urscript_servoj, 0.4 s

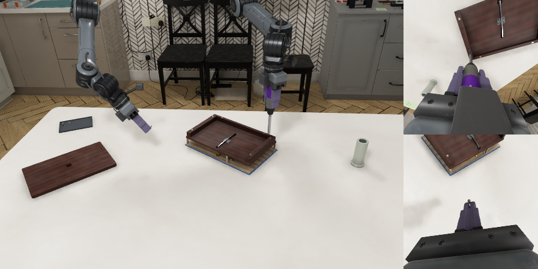R joints -8 15 -4 72 -54 -28 126, 336 -176 139, 19 55 -81, 94 14 31, 2. L joints 2 4 8 83 -43 -84 -44, 421 274 222, 0 0 -100, -98 -18 0, 35. Torso joints 746. Base. Camera 1465 -169 812, -83 15 -54, 20 98 -5
servoj([-0.1456, 0.2692, -0.0615, 1.2543, -0.9457, -0.4843, 2.1908]) # right
rq_move(251) # right
servoj([0.0316, 0.0769, 0.1346, 1.4528, -0.7583, -1.4695, -0.7710]) # left
rq_move(160) # left
set_torso([0.746])
set_base([0.000, 0.000, 0.0000])

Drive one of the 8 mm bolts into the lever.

servoj([-0.1444, 0.2691, -0.0618, 1.2523, -0.9453, -0.4840, 2.1900]) # right
rq_move(255) # right
servoj([0.0181, 0.0632, 0.1397, 1.4825, -0.7693, -1.4795, -0.7716]) # left
rq_move(187) # left
